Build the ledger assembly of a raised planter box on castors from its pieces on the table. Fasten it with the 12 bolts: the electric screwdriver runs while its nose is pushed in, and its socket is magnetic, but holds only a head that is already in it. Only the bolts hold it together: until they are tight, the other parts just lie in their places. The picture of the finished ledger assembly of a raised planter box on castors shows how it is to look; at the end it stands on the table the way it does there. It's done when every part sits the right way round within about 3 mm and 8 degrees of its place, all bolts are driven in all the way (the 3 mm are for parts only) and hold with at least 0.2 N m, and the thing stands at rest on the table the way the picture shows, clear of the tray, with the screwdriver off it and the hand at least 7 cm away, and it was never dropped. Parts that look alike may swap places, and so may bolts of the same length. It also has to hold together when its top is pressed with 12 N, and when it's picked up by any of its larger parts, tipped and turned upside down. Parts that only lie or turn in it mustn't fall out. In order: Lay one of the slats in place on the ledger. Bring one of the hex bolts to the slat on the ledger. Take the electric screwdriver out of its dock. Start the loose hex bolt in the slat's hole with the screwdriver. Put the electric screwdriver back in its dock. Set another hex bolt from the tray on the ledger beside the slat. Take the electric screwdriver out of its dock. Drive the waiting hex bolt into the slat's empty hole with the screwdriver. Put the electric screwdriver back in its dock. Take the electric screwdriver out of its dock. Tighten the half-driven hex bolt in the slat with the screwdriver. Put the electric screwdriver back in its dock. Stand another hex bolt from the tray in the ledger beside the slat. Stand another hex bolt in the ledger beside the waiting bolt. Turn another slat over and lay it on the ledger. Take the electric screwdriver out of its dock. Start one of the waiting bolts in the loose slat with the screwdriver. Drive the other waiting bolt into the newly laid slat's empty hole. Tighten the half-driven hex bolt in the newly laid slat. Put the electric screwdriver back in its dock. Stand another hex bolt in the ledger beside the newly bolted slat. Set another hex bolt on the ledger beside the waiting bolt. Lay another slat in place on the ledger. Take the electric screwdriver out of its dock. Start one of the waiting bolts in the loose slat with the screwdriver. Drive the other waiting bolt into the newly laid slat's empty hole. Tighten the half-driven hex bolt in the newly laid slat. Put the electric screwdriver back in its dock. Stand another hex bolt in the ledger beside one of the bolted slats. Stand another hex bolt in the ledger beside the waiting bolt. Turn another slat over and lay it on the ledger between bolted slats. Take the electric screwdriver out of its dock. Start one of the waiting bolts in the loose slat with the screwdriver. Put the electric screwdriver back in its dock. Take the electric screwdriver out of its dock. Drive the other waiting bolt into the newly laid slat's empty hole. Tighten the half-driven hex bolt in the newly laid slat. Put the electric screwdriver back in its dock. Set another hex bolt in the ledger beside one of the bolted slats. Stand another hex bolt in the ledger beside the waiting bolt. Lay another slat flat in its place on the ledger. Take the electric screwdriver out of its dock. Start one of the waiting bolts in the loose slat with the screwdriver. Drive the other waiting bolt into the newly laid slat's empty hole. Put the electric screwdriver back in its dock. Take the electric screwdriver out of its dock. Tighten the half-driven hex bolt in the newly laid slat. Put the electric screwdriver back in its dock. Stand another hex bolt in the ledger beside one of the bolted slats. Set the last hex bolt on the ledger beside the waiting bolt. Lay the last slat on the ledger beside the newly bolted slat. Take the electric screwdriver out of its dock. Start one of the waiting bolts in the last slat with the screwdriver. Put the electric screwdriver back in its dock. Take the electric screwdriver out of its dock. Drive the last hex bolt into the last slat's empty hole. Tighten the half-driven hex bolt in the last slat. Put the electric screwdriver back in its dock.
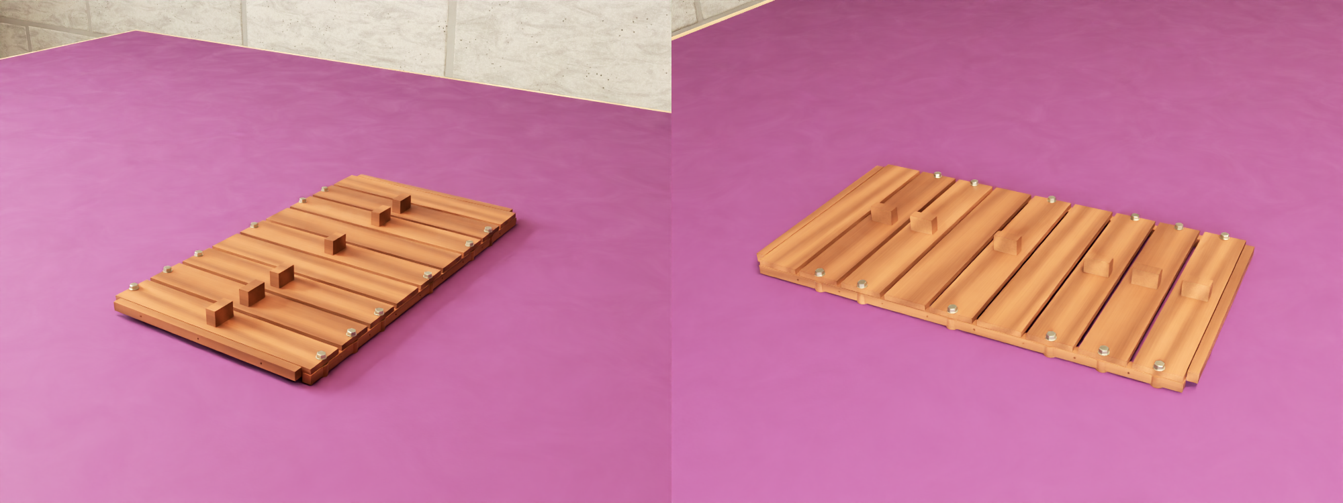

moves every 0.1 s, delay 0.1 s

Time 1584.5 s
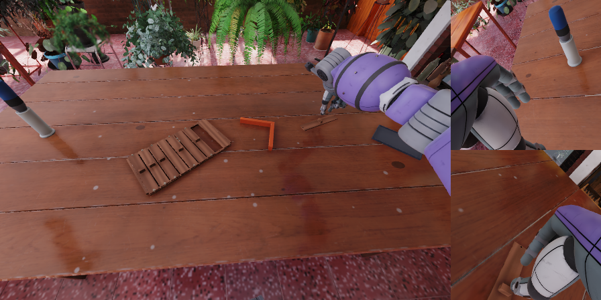C550 R599601391501600500591499542009t515529625i516564625m506544574r490540566e593544307 L338553303505600499556496417058t515490624i521417625m504417625r488416622e384538228 E482550

R499501499
hold
R500500500
hold
